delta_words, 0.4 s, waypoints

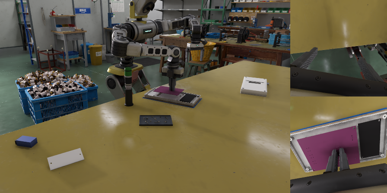R 153 431 1246, 1 100 0, 88 -1 -47, 7. L 353 358 1664, 0 100 0, -92 0 -38, 110. Base. Camera 490, 0 36 93, 100 0 0

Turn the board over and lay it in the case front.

R down 3 near 1 tipaway 0 close 7 L right 0 ccw 1
